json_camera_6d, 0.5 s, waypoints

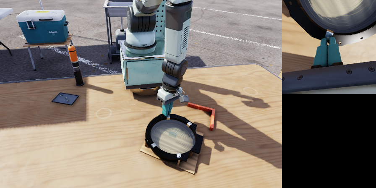R 113 79 753, -5 81 58, -81 31 -50, 6. Camera 591, 2 -79 -62
{"arm": {"position": [0.113, 0.079, 0.753], "rotation": [0.590, 0.492, -0.640, -0.806, 0.310, -0.505], "gripper": 0.006}}

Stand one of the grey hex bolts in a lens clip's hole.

{"arm": {"position": [0.118, 0.079, 0.755], "rotation": [0.176, 0.595, -0.784, -0.982, 0.054, -0.179], "gripper": 0.000}}
